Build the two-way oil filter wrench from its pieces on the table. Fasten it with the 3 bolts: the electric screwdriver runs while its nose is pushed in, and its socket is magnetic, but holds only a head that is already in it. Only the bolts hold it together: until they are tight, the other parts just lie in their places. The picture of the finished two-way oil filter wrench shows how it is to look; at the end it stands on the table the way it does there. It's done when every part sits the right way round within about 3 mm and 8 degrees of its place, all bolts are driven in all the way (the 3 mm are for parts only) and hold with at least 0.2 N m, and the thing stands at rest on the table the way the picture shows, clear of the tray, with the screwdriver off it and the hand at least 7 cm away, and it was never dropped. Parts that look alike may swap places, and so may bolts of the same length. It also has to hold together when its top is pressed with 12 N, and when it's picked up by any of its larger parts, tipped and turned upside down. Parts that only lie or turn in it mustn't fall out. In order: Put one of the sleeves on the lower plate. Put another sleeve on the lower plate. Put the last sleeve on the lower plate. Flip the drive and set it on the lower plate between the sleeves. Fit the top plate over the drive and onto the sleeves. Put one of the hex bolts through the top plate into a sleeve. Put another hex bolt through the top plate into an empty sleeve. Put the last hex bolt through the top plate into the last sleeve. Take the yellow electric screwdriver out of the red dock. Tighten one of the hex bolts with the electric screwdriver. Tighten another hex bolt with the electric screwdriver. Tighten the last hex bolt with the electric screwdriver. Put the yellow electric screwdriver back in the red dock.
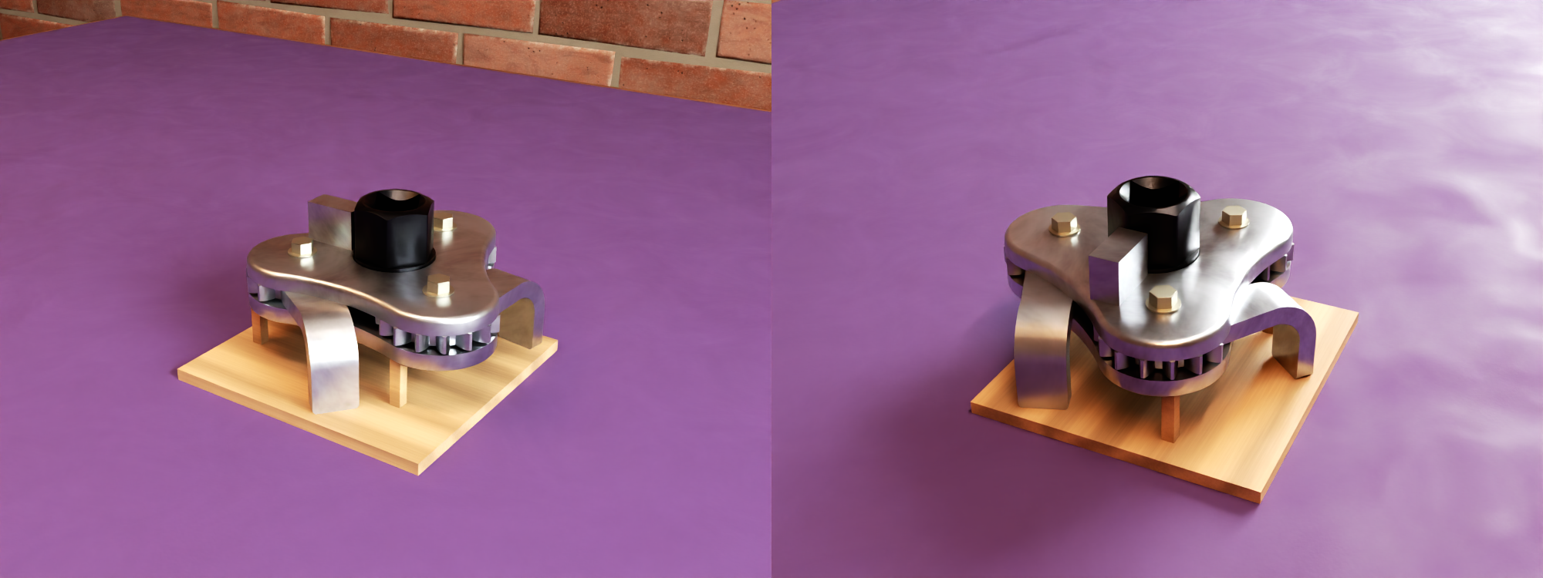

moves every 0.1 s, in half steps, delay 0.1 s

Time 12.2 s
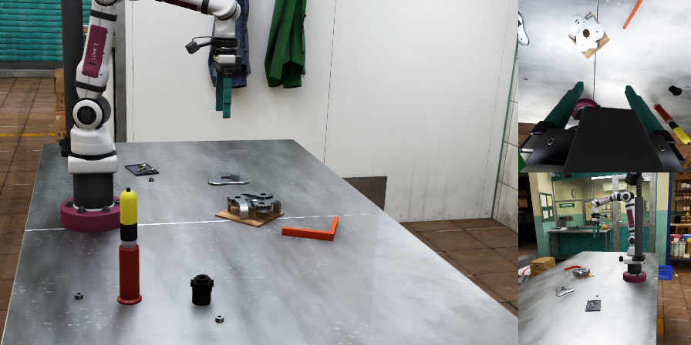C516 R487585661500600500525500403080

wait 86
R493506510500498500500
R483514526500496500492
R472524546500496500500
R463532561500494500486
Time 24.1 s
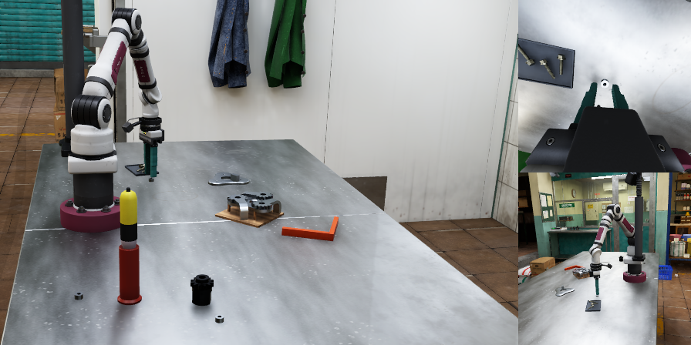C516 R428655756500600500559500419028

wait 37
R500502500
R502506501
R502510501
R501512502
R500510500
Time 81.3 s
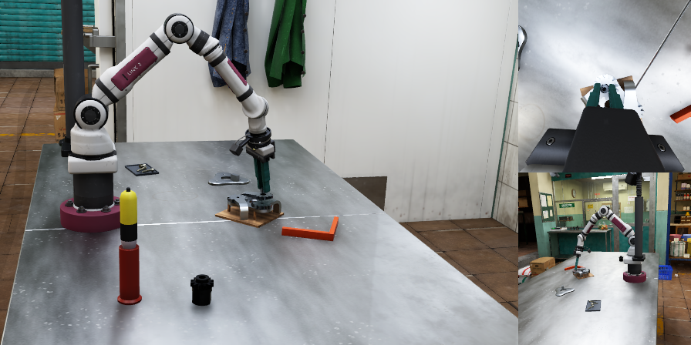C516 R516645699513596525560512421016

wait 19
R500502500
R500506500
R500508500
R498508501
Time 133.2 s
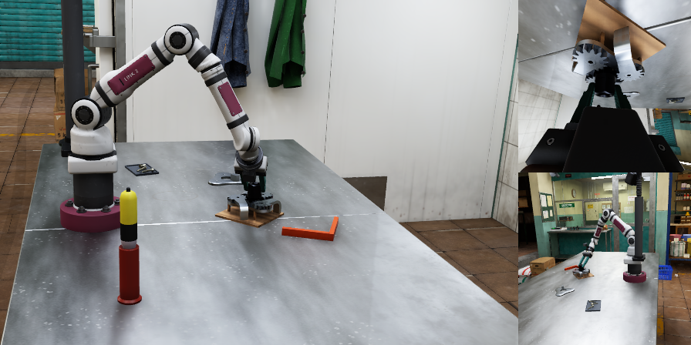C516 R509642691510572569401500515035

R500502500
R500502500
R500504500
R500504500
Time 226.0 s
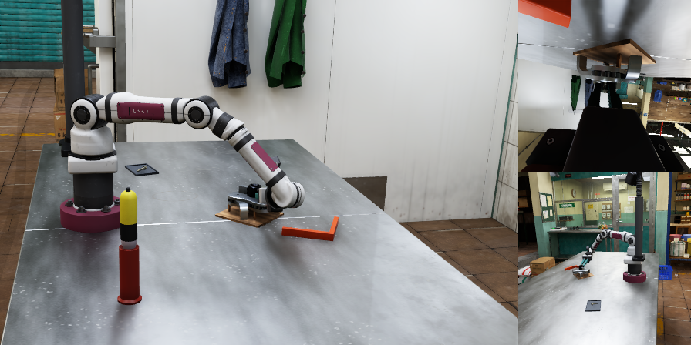C516 R514643680477532592403500476013

hold
hold
R500500500500500500514
R500500500500500500505
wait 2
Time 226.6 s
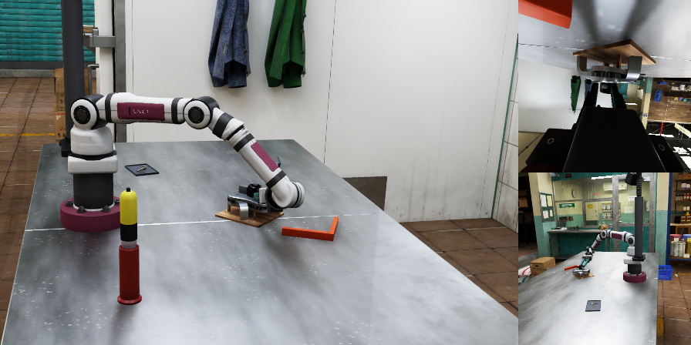C516 R514643680477533592403500475027

hold
hold
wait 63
R498486501
R496470501
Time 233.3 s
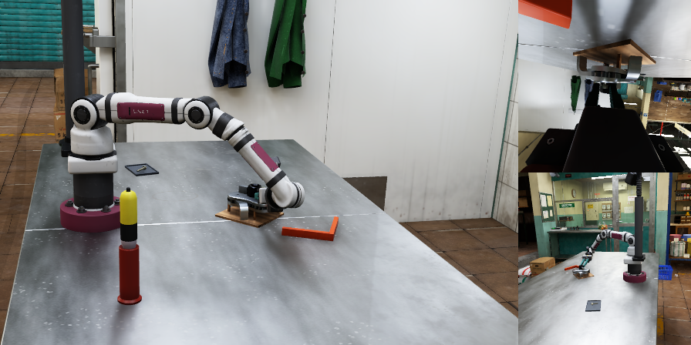C516 R514643680477532592403500475018

R489458512496502501500
R477454528490504503500
R464458542483504505500
R452468551479506506500
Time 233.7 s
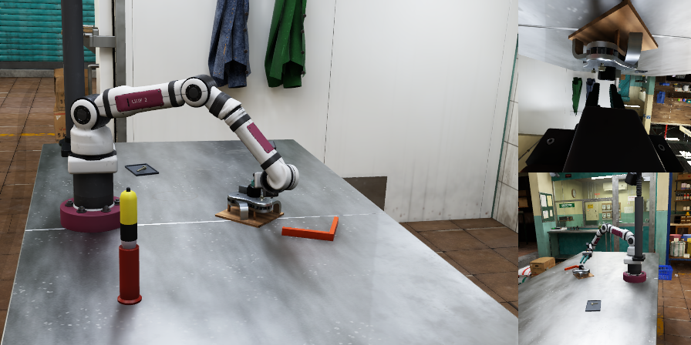C516 R510634684479537591402498478018

R443478562475508507500
R435484571471508508500
R434488573469508509500
R434492573467508509500
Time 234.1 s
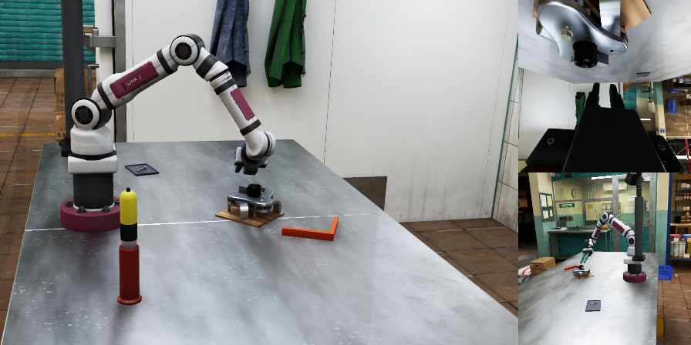C516 R498630697483553583402489486018

R432496576467510509500
R429500577467510509500
R428500575469510509500
R431500572469510509500
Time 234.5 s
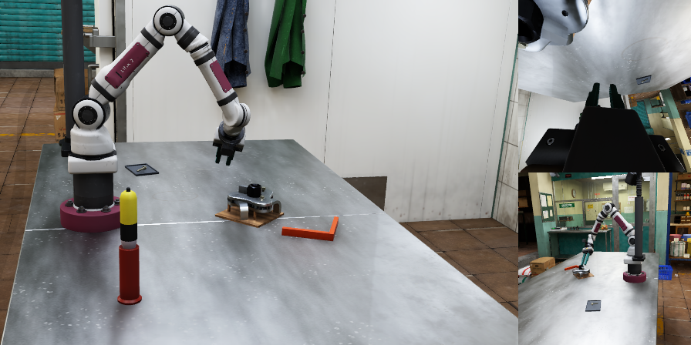C516 R484629714485570569402481498018

R437500568471508508500
R444502564473508508500
R448506559476508509500
R452506556478508509500
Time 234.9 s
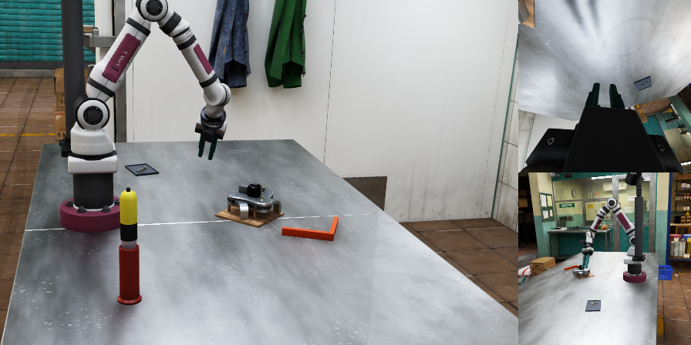C516 R471630728485583554403476509018

R455506553479508506500
R458508550481508506500
R458508548481506506500
R455506546481506506500
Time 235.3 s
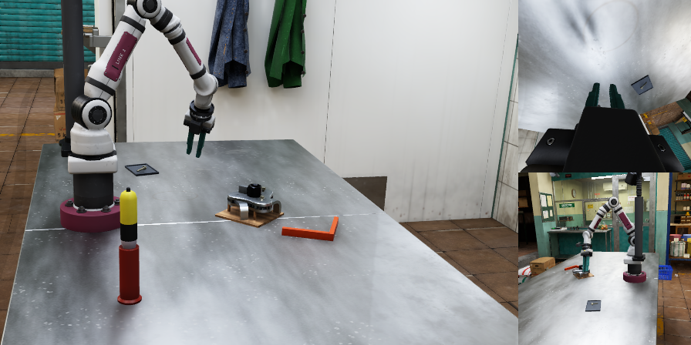C516 R461632738484590541405474519018

R452506549481506506500
R452508549481508506500
R450510552479508506500
R448510557477508507504
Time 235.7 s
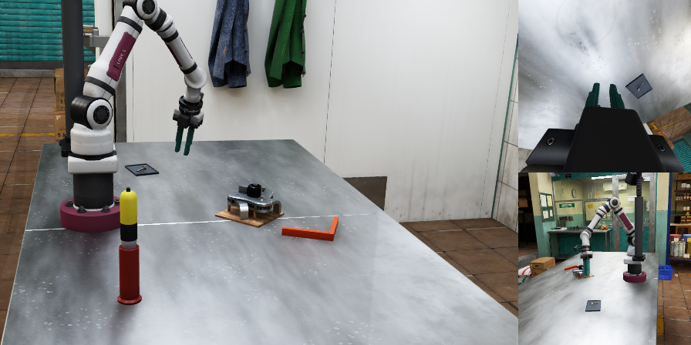C516 R451633749482595527408474528018

R441512563475508507500
R435516569474510510500
R429518573472512510500
R428520573469512509497
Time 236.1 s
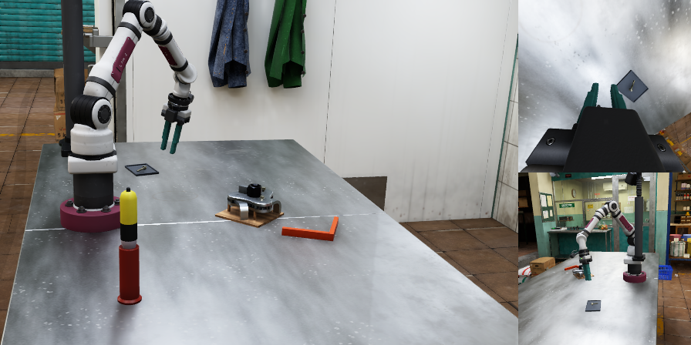C516 R438636762478597509411476539022

R431526570471510508500
R434532567473510508507
R442536558477510507500
R448538550481508506500
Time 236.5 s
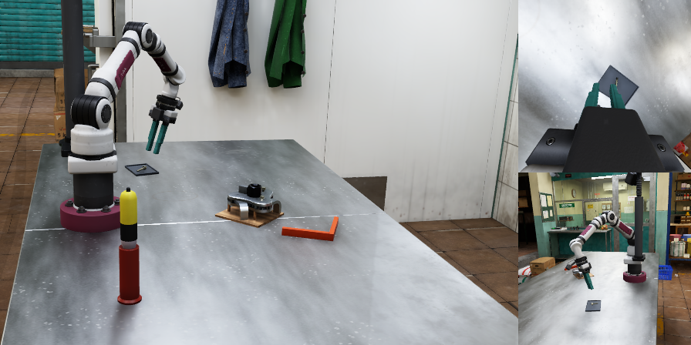C516 R424642776473596489416482551019

R461542538485506506500
R474548526491504505500
R488544516497502503500
R496532507
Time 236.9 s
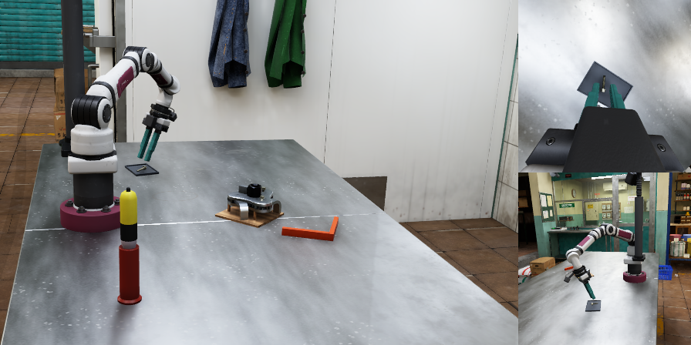C516 R417651783469593479418485555019

R501518502
hold
hold
hold
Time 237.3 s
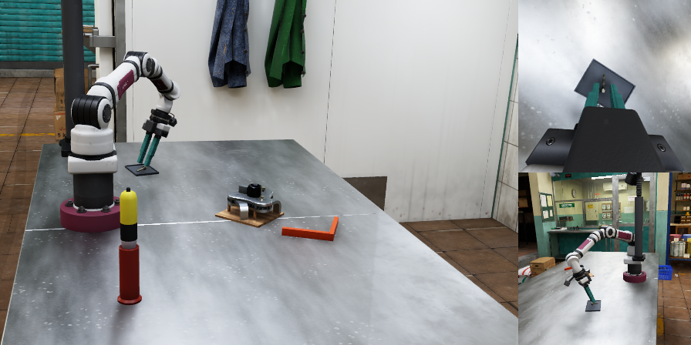C516 R417654784469593480418484556019

hold
hold
hold
R500502500
hold
R500500500
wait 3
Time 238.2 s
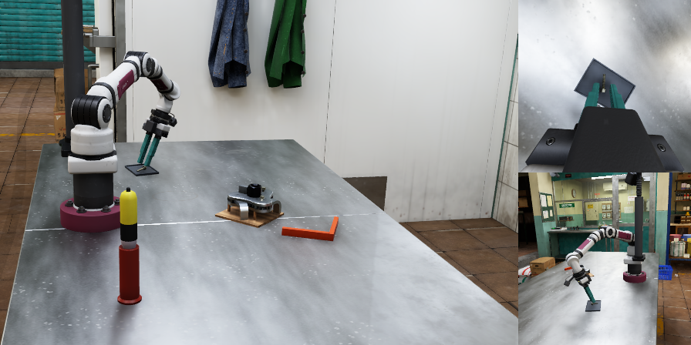C516 R417654784469593480418484556019

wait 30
R500504500
R500508500
R500510500
R500510500
R501508502
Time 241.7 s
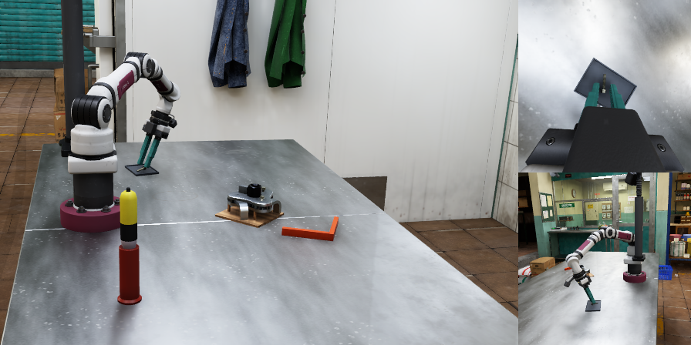C516 R417656784469593480418484556019

R501506502
R500504500
R500504500
hold
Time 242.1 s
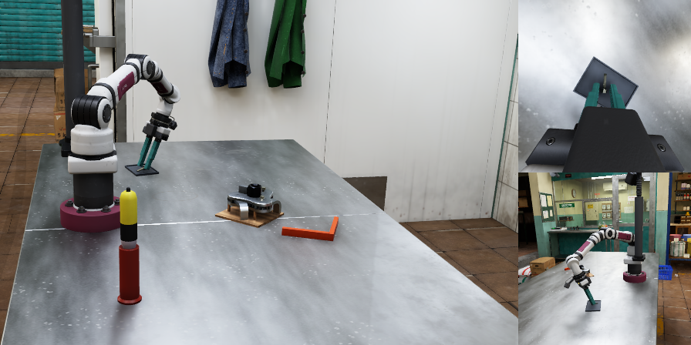C516 R417657784469593480418484556019

hold
R500500500500502500481
hold
R500500500500500500500
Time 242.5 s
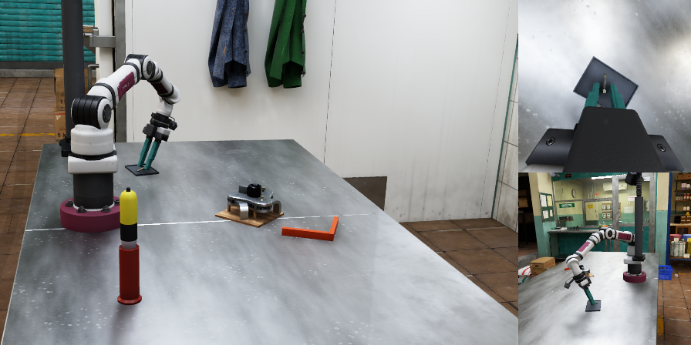C516 R417657784468593480419484556019

hold
hold
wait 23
R500490500
R500474500
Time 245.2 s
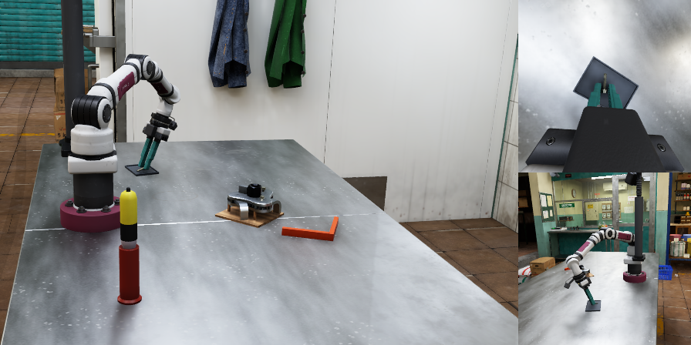C516 R417657784469593480419484556013

R510460491504500499500
R524454476509498495500
R536454460514496492500
R543458448518494491500
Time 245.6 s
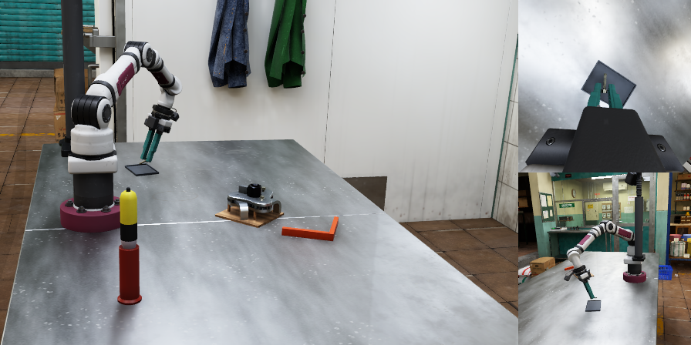C516 R420649781471595485418483555013

R551462437520494490500
R555466432524494489500
R558470427525494486500
R559474424527492486500
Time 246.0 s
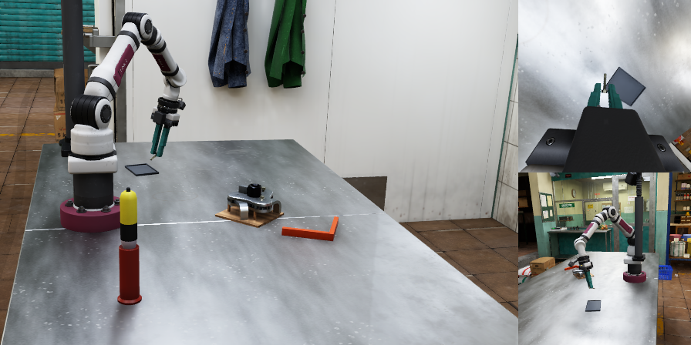C516 R431641768478598502415480548013

R561478424527492486500
R562482426527494486500
R559486431523494487500
R553490439519494488500
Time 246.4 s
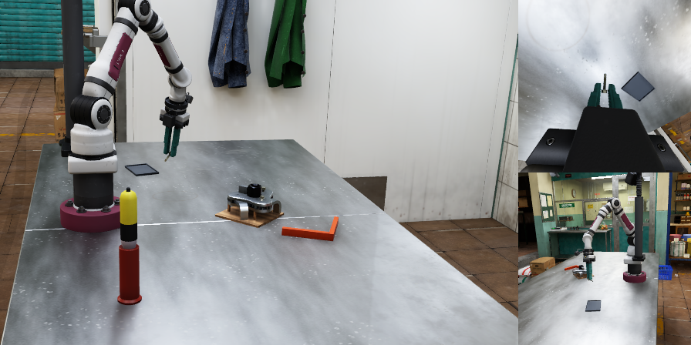C516 R444636752487596523411479540013

R547490447518496489500
R542490452516496489500
R538492458514496492500
R535494463514496492500
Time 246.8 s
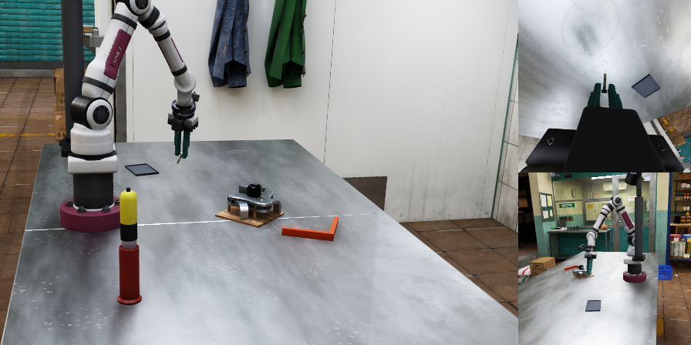C516 R454634741493593536408480534013

R533494463514496492500
R533494463514498492500
R533494463515498494500
R533494463515496494500
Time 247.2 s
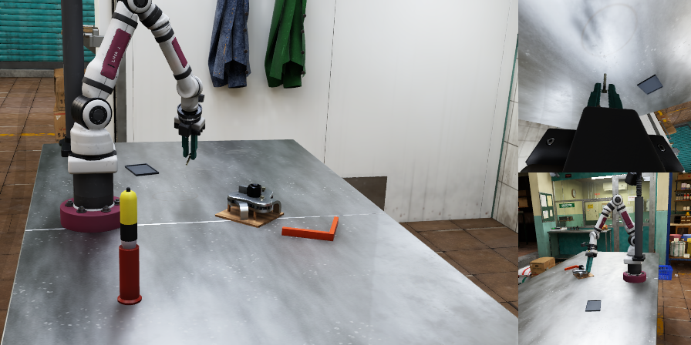C516 R461632733497589546406481530013

R534494459514496492500
R535494456516498491500
R540494451518496491500
R545494445520496490500
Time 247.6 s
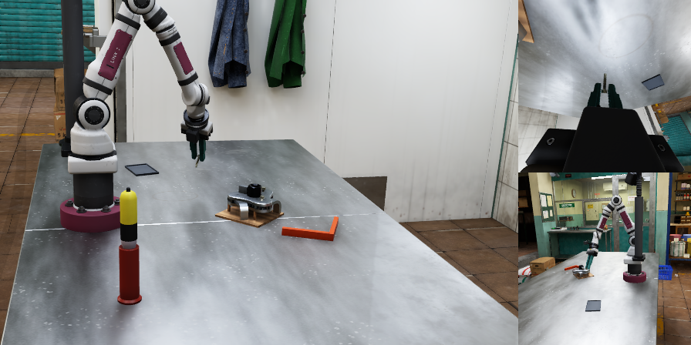C516 R468631724501582557405483525013

R552494437524496489500
R561494430528494488500
R563496423529494485500
R564500419529494485500
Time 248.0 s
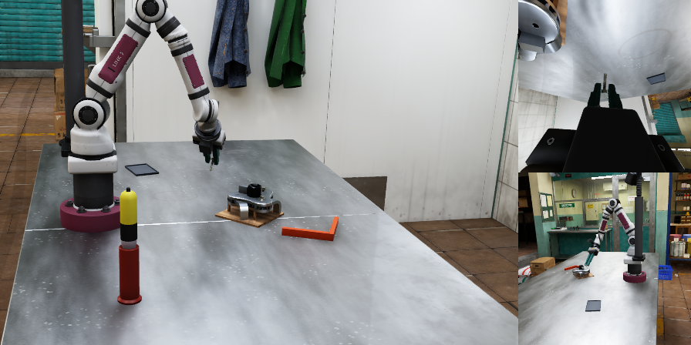C516 R480629710504569572402487518013

R560504420527494486500
R557510425528494488500
R550520436524496489500
R540530451518498491500
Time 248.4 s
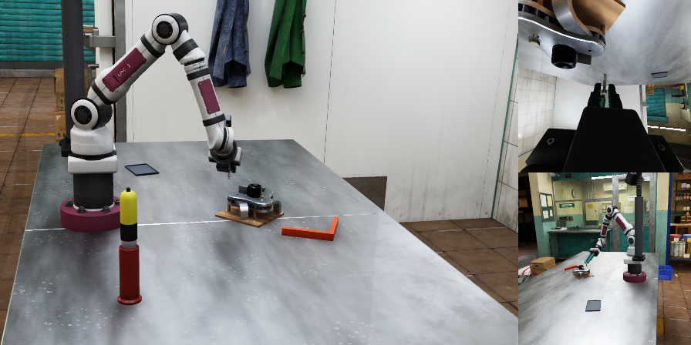C516 R493630693507552585401494511013

R527532469511498495500
R513530488
R504524499
R501512502
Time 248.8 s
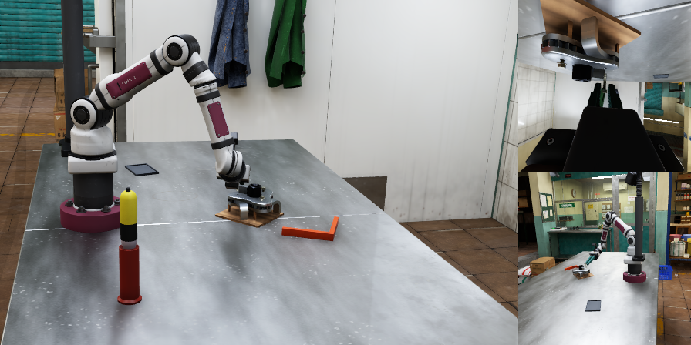C516 R497637688507545589401496510013

hold
hold
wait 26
R501502504
R502504506498500499500
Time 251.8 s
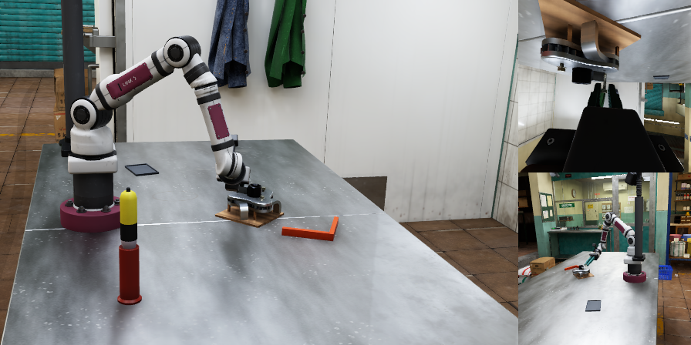C516 R497637688507546589401496510013

R500506506
R499506504
R501506502
R502504499
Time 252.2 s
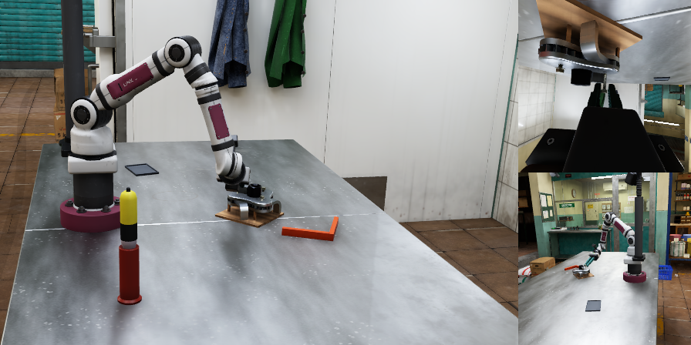C516 R497639689507547588401497510013

R500504500
hold
hold
R498502501498500501500
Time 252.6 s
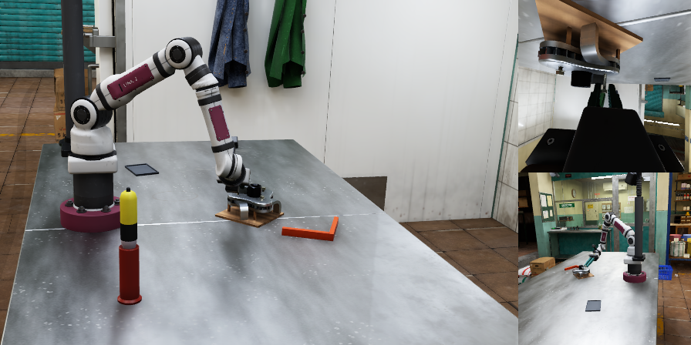C516 R498639689508547588401497510013

hold
R499500498
R502500499
hold
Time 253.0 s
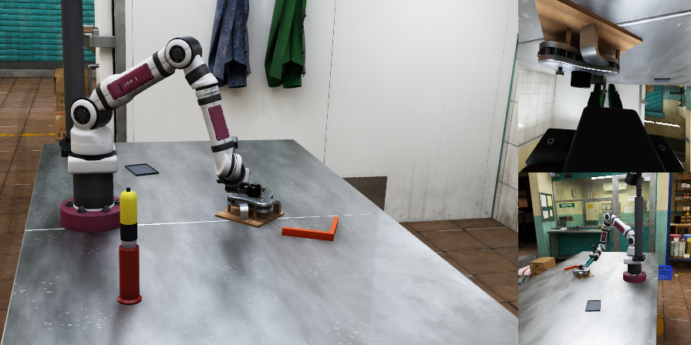C516 R497640689508547588401497510013

hold
R500500500
hold
hold
hold
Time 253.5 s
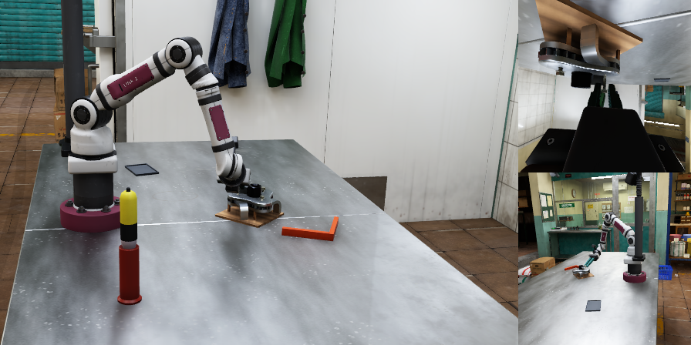C516 R498640690507547588401497510013

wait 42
R498502501
hold
R500504500
R500506500
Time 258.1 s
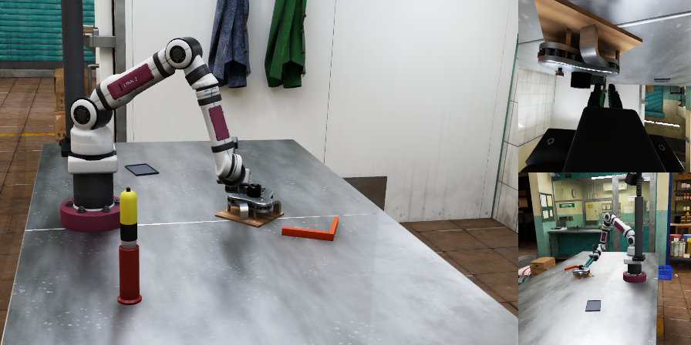C516 R497640690508547588401497510013

R500506500
R500506500
hold
R500504500
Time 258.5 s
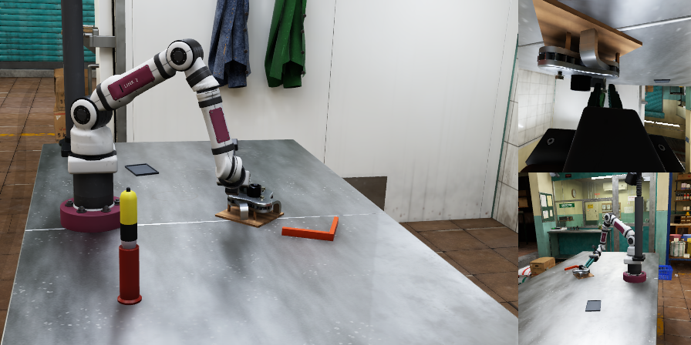C516 R497641690508547588401497510013

R502506499
R502506499
R499506498
R499506498
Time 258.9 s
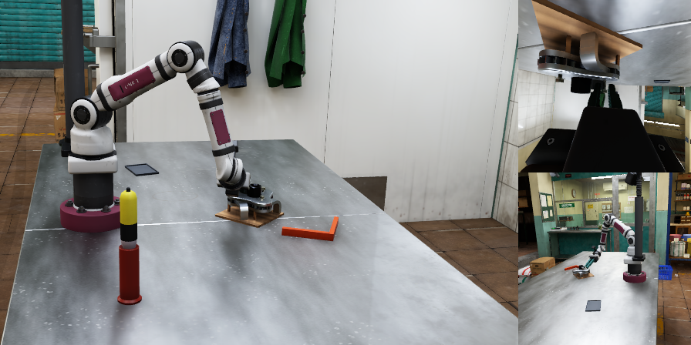C516 R498642689507547588401497510013

R500506500
hold
hold
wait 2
R500500500500500500514
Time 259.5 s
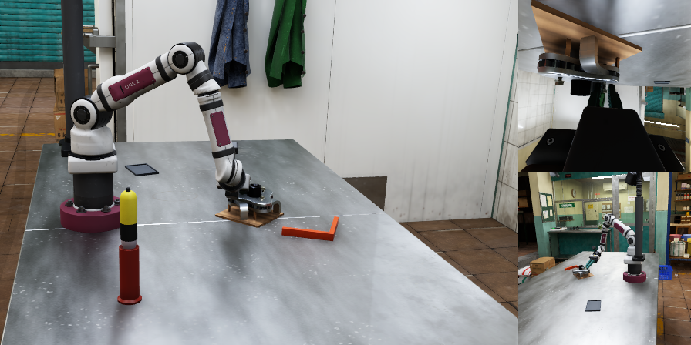C516 R498643689507547588401497510013

R500500500500500500504
hold
hold
hold
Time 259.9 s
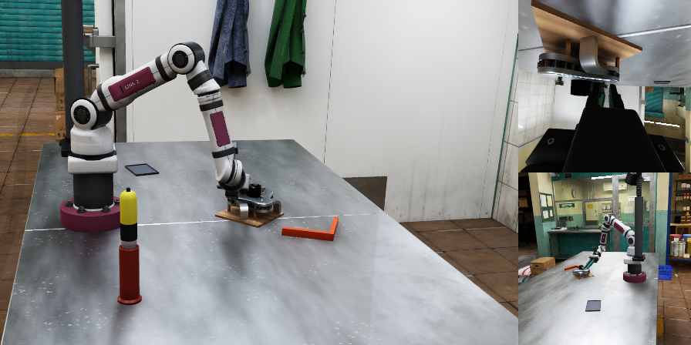C516 R498643689507547588401497510017

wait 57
R500494500
R498478501
R498460501
R497436497
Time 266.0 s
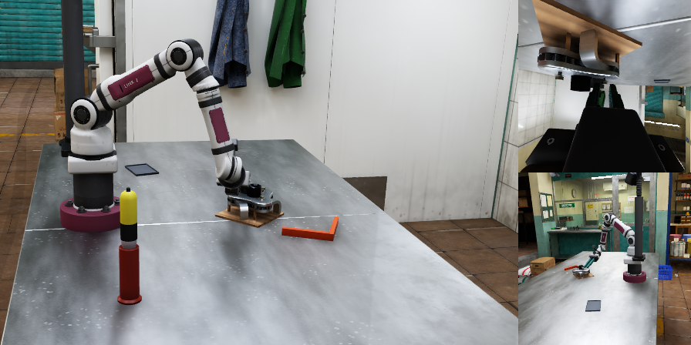C516 R497640689508547588401497510017

R495418489498500501500
R494406479496500501500
R489404470494498502503
R485404463494498500500
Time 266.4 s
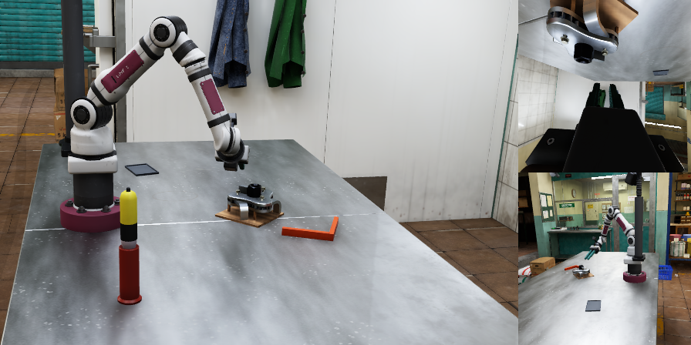C516 R496622686508550586401497511017

R481408456492498500506
R476414447488498501500
R474420441486496502500
R474426433486496502500
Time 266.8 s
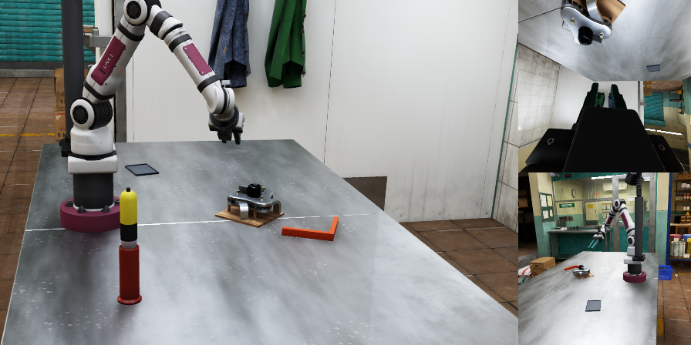C516 R492603676508557582401498511023

R475432428486496502504
R474436424484496503500
R471440421482496503500
R469444415480498502500
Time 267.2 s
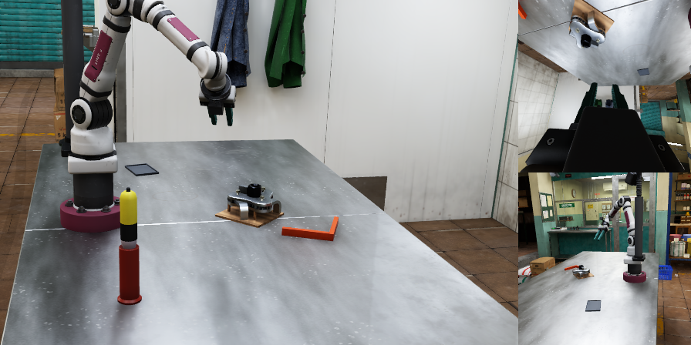C516 R486589660506566574400499509027

R469448413480498502504
R467454409480496502500
R467460408478496502503
R464464406478498502500
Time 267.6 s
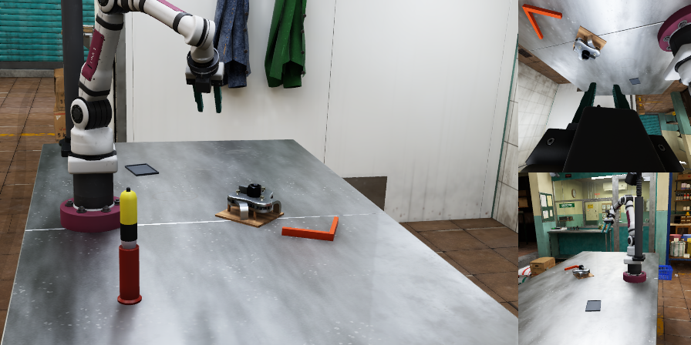C516 R479578641505577564400500508034

R462468405478498502500
R463472402476496503500
R465478400476496503504
R464484398476496503500
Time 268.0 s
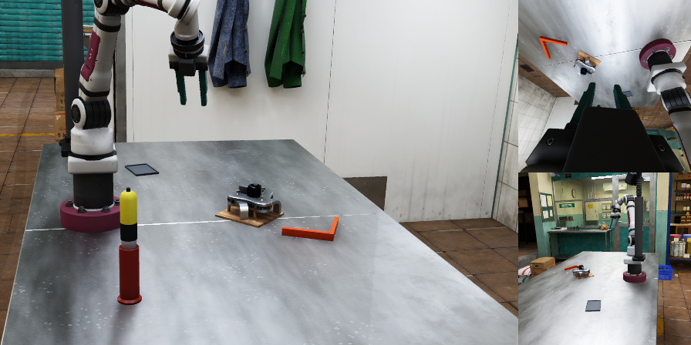C516 R472571621504587550400500507038

R464488398476498503503
R461490395473498501500
R461496395473498501500
R459504395474496503500
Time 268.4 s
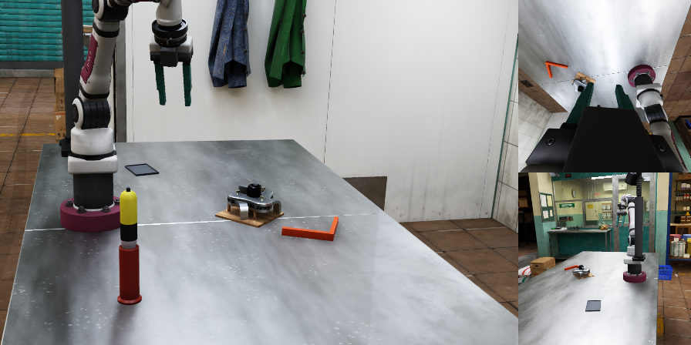C516 R464568599503594534400501505041

R460514397476496503505
R462524397475498501500
R465536400475498501500
R467550408475498501500
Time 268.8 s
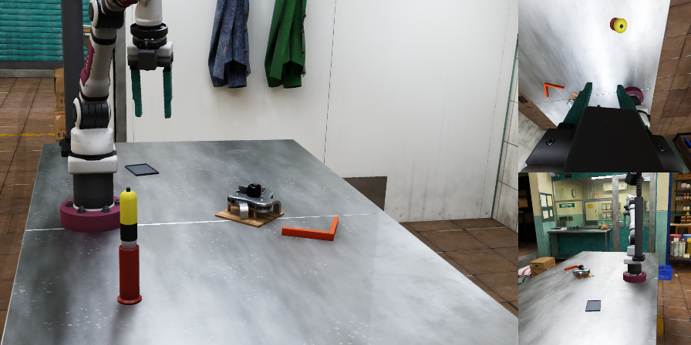C516 R456572577501598518400501503046

R470562417478498502500
R477574429482498501500
R483582442484498501504
R488588458487500500500
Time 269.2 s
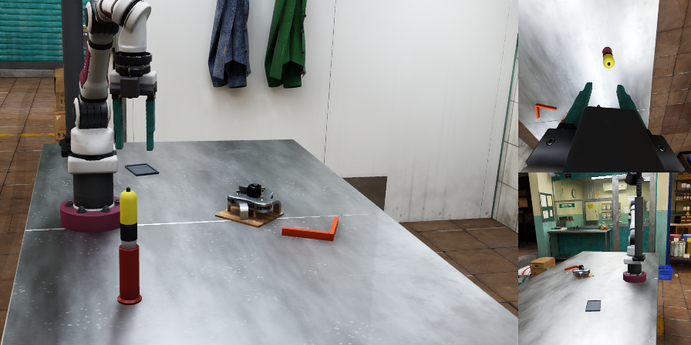C516 R450586561500600506400500502046

R492590471492500500500
R497580482
R500564492
R499546498
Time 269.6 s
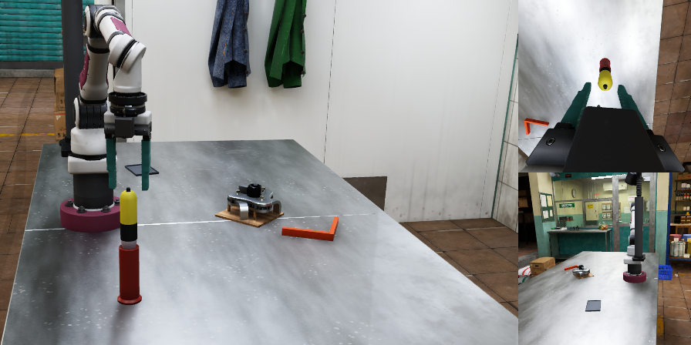C516 R448603556500600501400500502050

R498530501
R498514501498500499503
hold
R500498500500500500495
